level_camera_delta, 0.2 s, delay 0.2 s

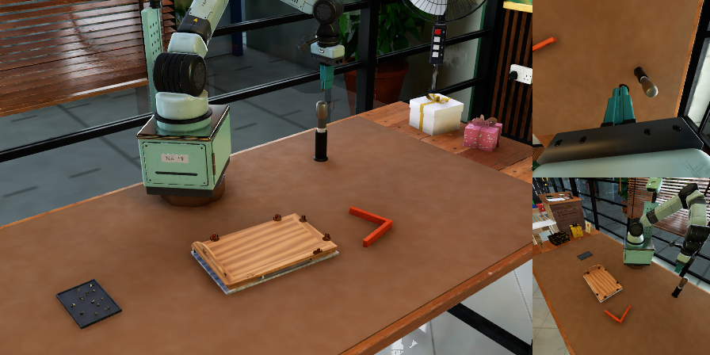R 170 584 1782, 0 100 1, -65 -1 76, 0. Camera 875, -1 45 89, 100 2 0

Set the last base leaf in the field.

R483499403499504501499
